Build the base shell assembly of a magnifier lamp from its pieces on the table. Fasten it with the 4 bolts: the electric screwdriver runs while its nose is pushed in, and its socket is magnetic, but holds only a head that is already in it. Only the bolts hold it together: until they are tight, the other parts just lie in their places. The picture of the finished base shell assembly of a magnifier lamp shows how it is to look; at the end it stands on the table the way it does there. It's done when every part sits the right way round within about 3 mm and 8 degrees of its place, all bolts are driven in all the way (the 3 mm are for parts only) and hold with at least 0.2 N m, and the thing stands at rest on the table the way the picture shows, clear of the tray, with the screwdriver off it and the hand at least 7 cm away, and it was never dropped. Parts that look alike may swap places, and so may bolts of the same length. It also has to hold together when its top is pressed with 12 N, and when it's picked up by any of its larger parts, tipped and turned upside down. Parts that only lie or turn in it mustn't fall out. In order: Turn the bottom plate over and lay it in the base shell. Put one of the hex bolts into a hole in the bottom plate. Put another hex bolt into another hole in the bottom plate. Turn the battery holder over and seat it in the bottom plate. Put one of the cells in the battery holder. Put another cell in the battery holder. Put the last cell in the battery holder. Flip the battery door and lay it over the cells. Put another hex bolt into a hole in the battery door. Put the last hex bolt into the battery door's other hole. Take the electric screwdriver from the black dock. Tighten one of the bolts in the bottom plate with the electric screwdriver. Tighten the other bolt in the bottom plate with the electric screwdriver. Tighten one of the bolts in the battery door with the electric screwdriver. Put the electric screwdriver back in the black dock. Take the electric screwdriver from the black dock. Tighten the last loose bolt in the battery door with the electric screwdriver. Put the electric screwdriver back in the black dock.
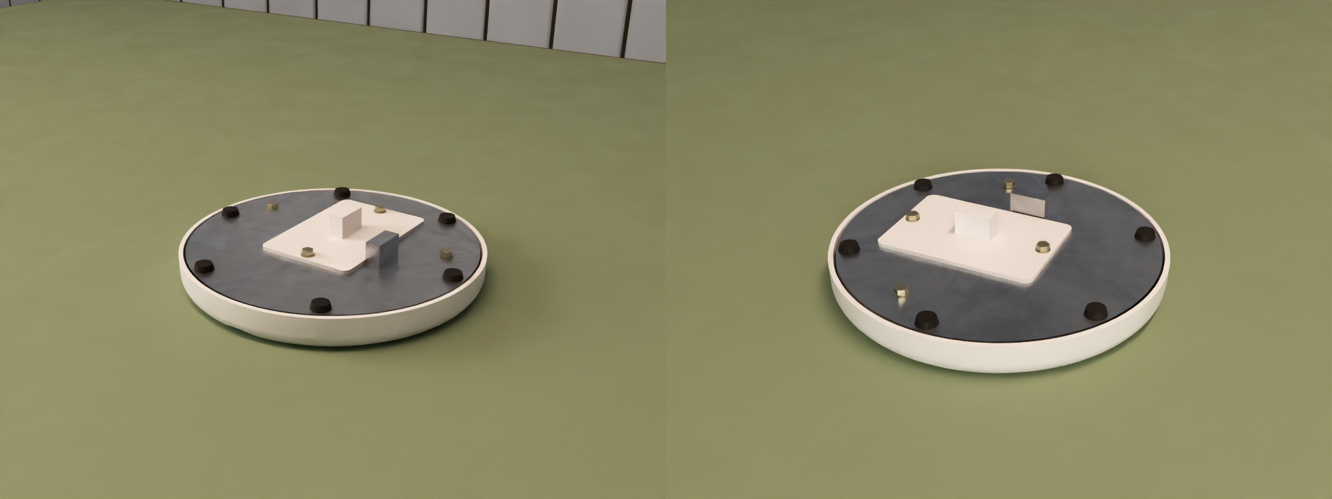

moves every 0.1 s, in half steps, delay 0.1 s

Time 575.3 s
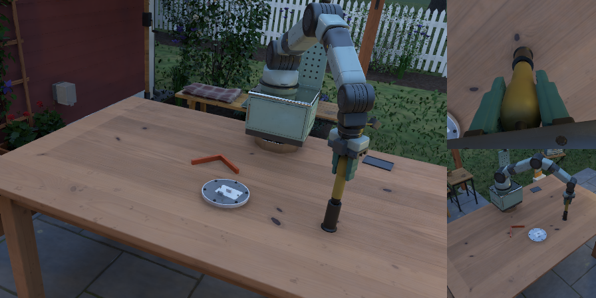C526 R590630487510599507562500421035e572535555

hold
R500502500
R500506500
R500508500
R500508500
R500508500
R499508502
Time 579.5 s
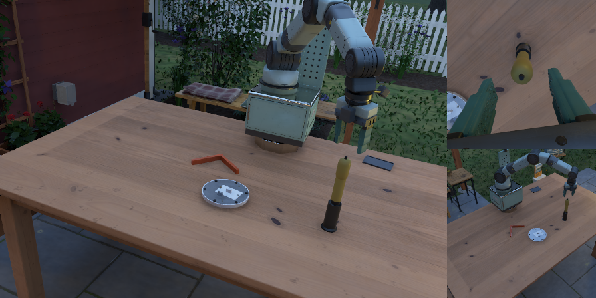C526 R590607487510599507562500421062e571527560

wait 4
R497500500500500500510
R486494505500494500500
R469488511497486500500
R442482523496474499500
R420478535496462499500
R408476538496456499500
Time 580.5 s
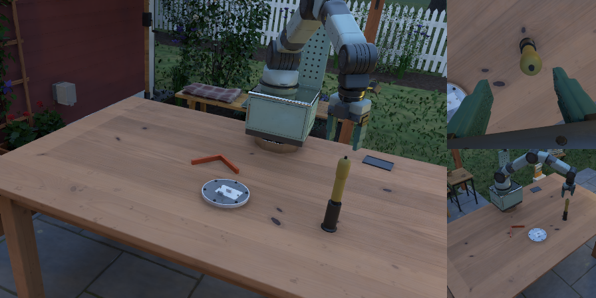C526 R581605491509599507572498430072e565520565

R407480539496454499500
R402488538496454499500
R399492539494454501500
R395498541494454501500
R394502542494452501500
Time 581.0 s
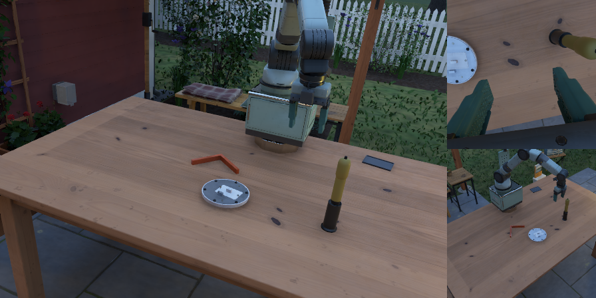C526 R556601501507600505594495466072e551511574

R400510541497452500500
R404518540496450502500
R406532536494446501500
R415548535494444501500
R426566531496444502500
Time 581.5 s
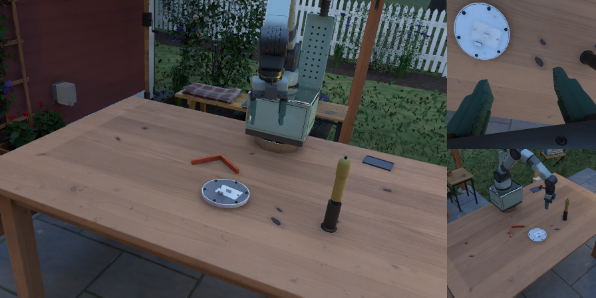C526 R530606511505600503599495512072e538509580

R434582530496444502500
R448592525496446502500
R458596518496450502500
R468600516498452503500
R471600515498456503500
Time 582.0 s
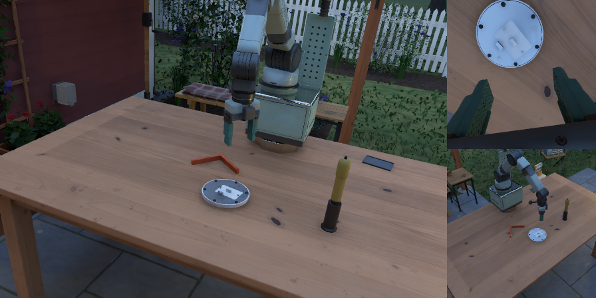C526 R516627517503600502584497554072e528515577

R471604515499456502500
R469604511497456500500
R477592507496464502500
R482580507498472503500
R489560504499484502500
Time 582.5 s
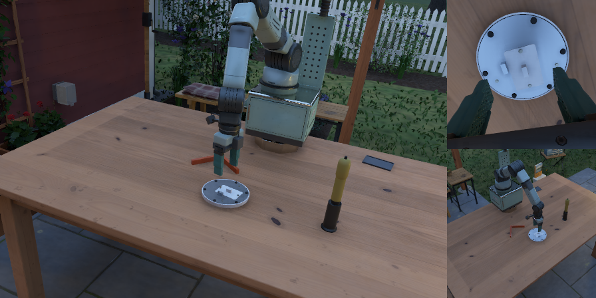C526 R508655521501600500555499583072e516533569

R496538502
R499518502
R500506500
hold
hold
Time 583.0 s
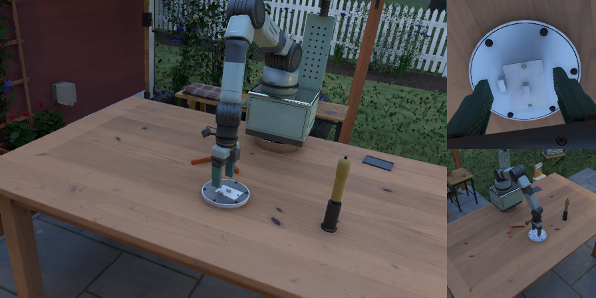C526 R507662521500600500552500586072e515536567

hold
hold
hold
hold
R500500500500498500500
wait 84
R498502499
R498510499500502500500
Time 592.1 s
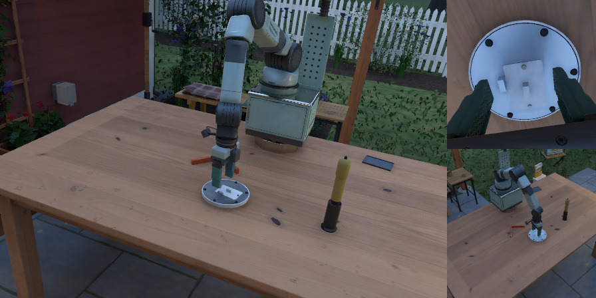C526 R507662521500600500551500586072e515536567

R498520499
R499530502500502500500
R499530502500502500500
R500524500
R500518500
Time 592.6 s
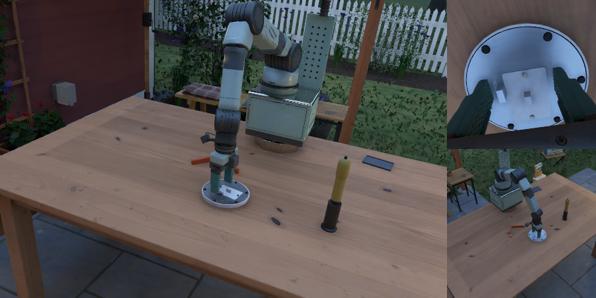C526 R507669521500600500552500585072e514541565

hold
hold
hold
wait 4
R500504500
R498506499
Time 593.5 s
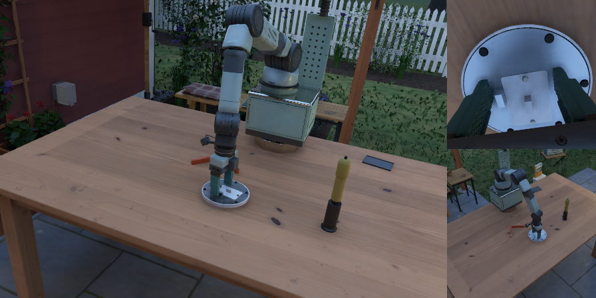C526 R507670521500600500552500585072e514542564

R498508499
R498508499
R500500500
hold
hold
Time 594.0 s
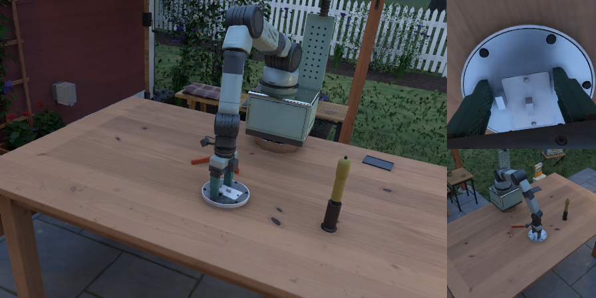C526 R507671521500600500552500585072e514543564

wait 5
R500500500500500500495
hold
hold
R502500501500500500495
hold
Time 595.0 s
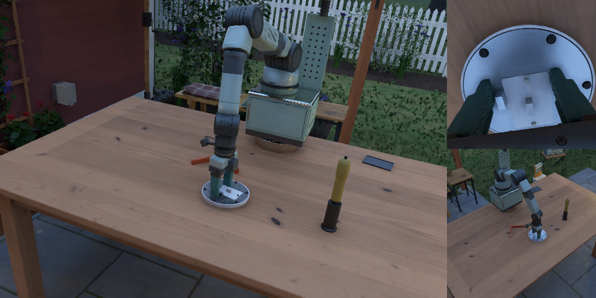C526 R507671521500600500552500585062e514543564

R500500500500500500495
hold
hold
hold
hold
